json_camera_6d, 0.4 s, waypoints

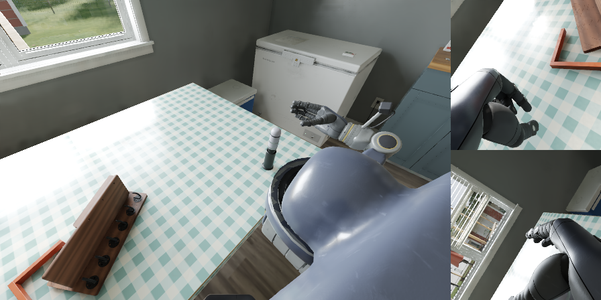R 235 -117 589, -99 -10 0, 7 -67 74, 96, tips 15 -13 123, 21 105 124, 4 106 125, -13 106 121, -28 104 102. L -574 379 276, 0 71 71, 26 68 -68, 5, tips 15 -32 125, 16 -61 125, 6 -44 74, -10 -40 66, -22 -39 59. Base. Head -45 45. Camera 607, 0 -71 -71
{"right": {"position": [0.235, -0.117, 0.589], "rotation": [0.079, -0.738, -0.670, 0.067, -0.666, 0.743], "gripper": 0.096, "thumb": [0.015, -0.013, 0.123], "index": [0.021, 0.105, 0.124], "middle": [0.004, 0.106, 0.125], "ring": [-0.013, 0.106, 0.121], "little": [-0.028, 0.104, 0.102]}, "left": {"position": [-0.574, 0.379, 0.276], "rotation": [0.967, -0.178, 0.183, 0.255, 0.684, -0.683], "gripper": 0.005, "thumb": [0.015, -0.032, 0.125], "index": [0.016, -0.061, 0.125], "middle": [0.006, -0.044, 0.074], "ring": [-0.010, -0.040, 0.066], "little": [-0.022, -0.039, 0.059]}, "base": [0.000, 0.000, 0.000], "head": [-0.784, 0.784]}

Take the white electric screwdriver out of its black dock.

{"right": {"position": [0.247, -0.100, 0.612], "rotation": [0.009, -0.708, -0.706, 0.146, -0.698, 0.701], "gripper": 0.096, "thumb": [0.015, -0.013, 0.123], "index": [0.021, 0.105, 0.124], "middle": [0.004, 0.107, 0.125], "ring": [-0.012, 0.107, 0.121], "little": [-0.028, 0.105, 0.102]}, "left": {"position": [-0.574, 0.379, 0.276], "rotation": [0.967, -0.178, 0.182, 0.255, 0.685, -0.683], "gripper": 0.005, "thumb": [0.015, -0.032, 0.125], "index": [0.015, -0.061, 0.125], "middle": [0.006, -0.044, 0.074], "ring": [-0.010, -0.040, 0.066], "little": [-0.022, -0.039, 0.059]}, "base": [0.000, 0.000, 0.000], "head": [-0.784, 0.784]}
